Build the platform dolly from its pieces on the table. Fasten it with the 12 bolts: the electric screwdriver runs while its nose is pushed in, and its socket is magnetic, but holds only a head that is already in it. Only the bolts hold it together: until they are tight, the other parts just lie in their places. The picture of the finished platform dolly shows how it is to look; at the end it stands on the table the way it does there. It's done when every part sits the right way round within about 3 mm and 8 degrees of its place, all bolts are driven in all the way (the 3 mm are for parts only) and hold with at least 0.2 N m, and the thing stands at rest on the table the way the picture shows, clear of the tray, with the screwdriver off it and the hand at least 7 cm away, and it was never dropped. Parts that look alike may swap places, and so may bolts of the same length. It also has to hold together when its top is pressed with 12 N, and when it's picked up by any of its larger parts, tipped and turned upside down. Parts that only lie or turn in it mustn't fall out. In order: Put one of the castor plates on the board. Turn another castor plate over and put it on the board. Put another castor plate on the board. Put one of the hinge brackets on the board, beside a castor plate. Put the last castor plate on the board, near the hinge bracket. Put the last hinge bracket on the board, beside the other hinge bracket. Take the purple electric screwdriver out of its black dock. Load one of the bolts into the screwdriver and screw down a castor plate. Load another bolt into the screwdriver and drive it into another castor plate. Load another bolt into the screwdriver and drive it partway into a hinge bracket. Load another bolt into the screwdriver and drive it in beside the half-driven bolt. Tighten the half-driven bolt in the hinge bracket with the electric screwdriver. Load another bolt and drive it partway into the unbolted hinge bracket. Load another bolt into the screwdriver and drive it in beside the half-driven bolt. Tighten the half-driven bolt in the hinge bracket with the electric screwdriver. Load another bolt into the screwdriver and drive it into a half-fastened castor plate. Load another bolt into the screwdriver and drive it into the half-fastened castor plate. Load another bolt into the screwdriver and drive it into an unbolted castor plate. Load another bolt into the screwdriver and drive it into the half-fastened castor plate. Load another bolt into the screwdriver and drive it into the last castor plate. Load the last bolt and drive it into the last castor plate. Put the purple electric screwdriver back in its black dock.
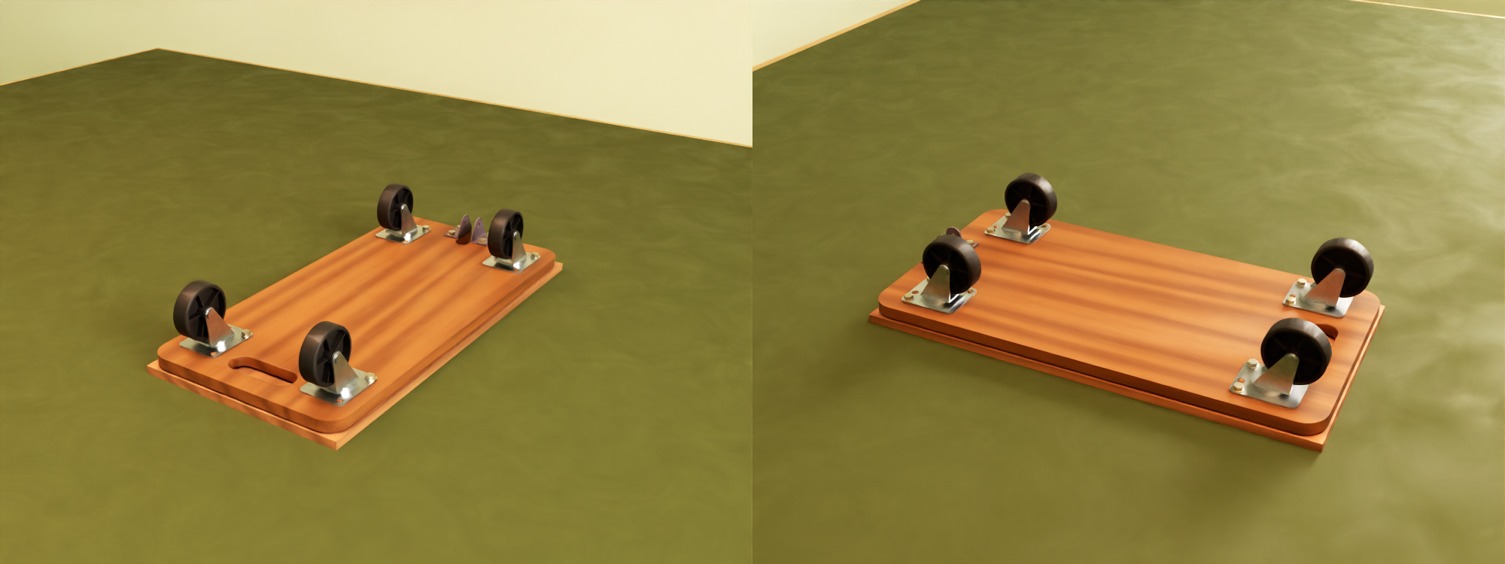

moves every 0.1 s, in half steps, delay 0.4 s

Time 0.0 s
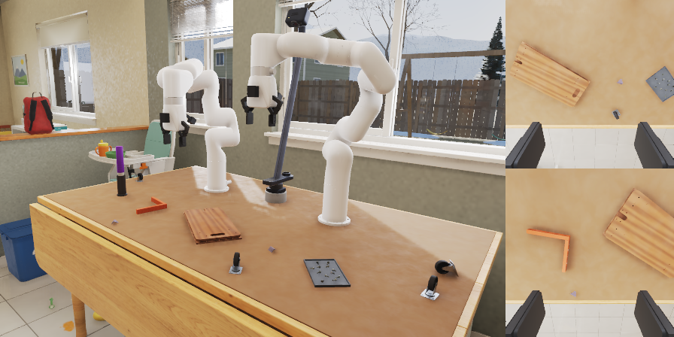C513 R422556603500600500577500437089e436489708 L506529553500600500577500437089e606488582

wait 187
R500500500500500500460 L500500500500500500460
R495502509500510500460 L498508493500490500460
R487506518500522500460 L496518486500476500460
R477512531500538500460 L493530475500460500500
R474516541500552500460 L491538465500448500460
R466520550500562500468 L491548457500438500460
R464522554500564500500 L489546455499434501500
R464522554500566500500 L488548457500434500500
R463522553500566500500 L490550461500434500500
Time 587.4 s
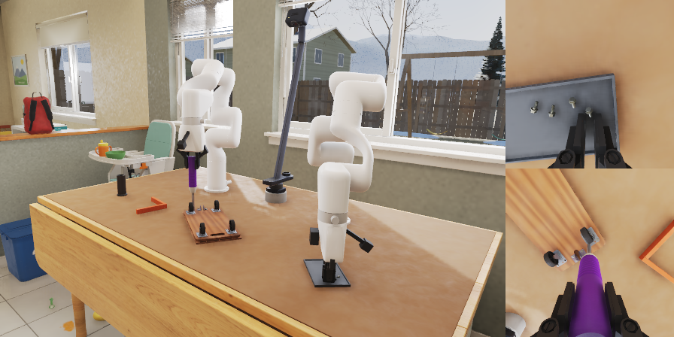C513 R441574594499600499403499525031e458484696 L553621469500600500492500400009e578495546

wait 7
L501500499
L501498499
L501500499
L501502499
hold
hold
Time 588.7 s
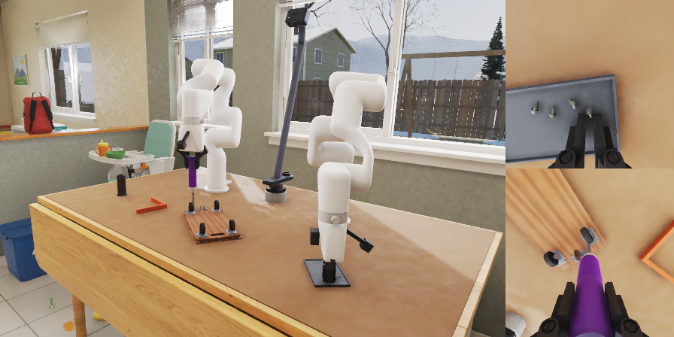C513 R441574594499600499403499525031e458484696 L553621469500600500492500400009e578495546

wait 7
L500502500500500500495
L500502500500500500495
L500502500500500500495
hold
L500502500500500500494
hold
L500500500
L499496501
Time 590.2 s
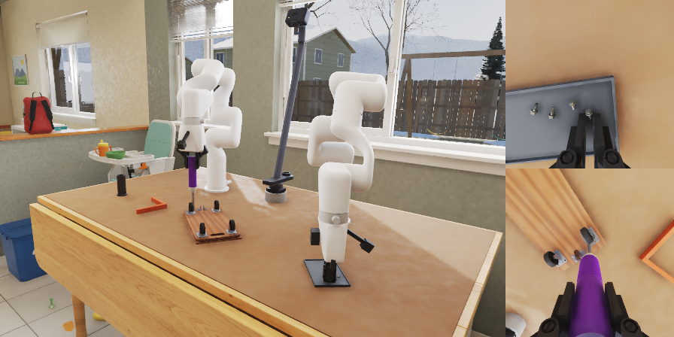C513 R441574594499600499403499525031e458484696 L554621469500600500492500400003e578495546

L499490501
L500486500
L500488500
hold
L500498500
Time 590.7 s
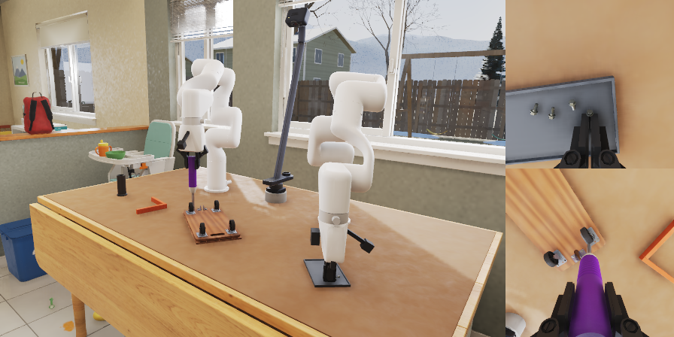C513 R441574594499600499403499525031e458484696 L554621469500600500492500400002e578495547

hold
hold
hold
hold
hold
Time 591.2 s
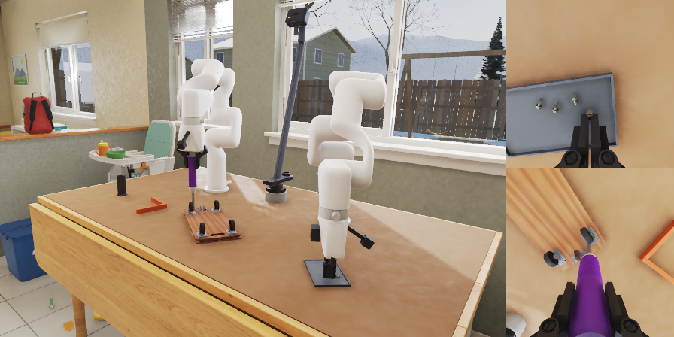C513 R441574594499600499403499525031e458484696 L554619469500600500492500400002e578494548

hold
hold
hold
hold
hold
hold
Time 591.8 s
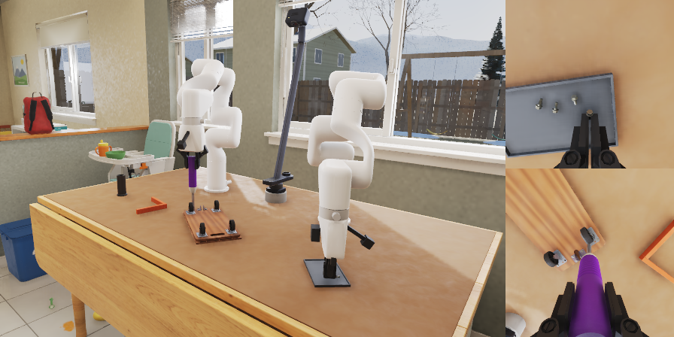C513 R441574594499600499403499525031e458484696 L554619469500600500492500400002e578494548

hold
R497508503 L500494500
R490500505500500497500 L500482500
R478498507498500493500 L499466499499502499500
R464504510498500487500 L497458500499506499500
R455506513496502483500 L492456503500516497500
R451510515496502480500 L486464504500530494500
R453510514496500480500 L479470502500540492500
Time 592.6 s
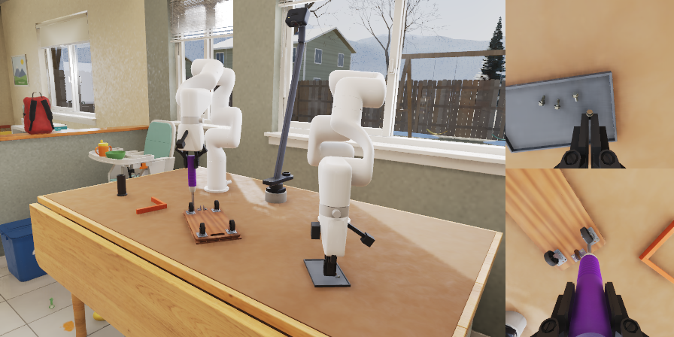C513 R439573594503600498403503524031e458484697 L554615469500600500492500400002e578493550

R454512512496500480500 L473474503500546492500
R453516514496502480500 L469470499497550492500
R455518513496502480500 L470474503497550492500
R455520513496500480500 L473476506495550493500
R457520512496500480500 L471478509493552493500
